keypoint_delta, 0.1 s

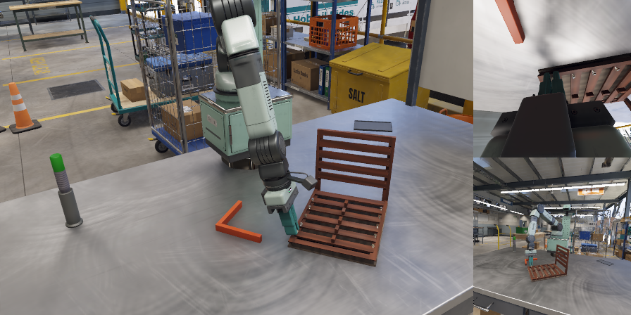R 104 618 832, 25 96 -11, 41 0 91, 6. Camera 656, -3 44 90, 100 6 0

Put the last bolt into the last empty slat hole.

R501500499502500505499500497
